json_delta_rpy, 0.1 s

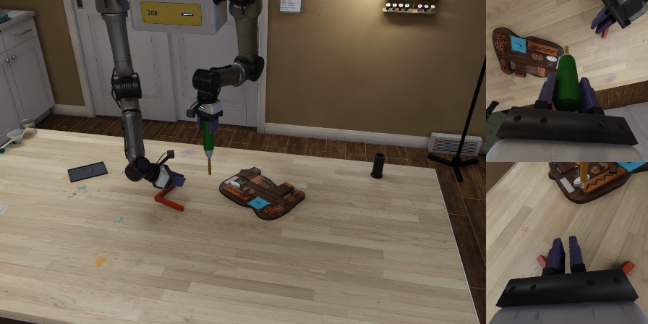R 215 25 822, -50 69 -53, 81 59 1, 12. L 183 138 1043, 1 -1 -100, -46 -89 0, 37. Base. Camera 1520 552 1780, -83 -18 -53, -21 98 0

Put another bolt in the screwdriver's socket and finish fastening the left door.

{"right": {"position": {"x": -2.1, "y": -15.6, "z": 0.8}, "rotation": {"roll": 1.8, "pitch": -5.9, "yaw": 4.0}, "grip": 0.28}, "left": {"position": {"x": -5.5, "y": 20.1, "z": -2.8}, "grip": 0.00}}
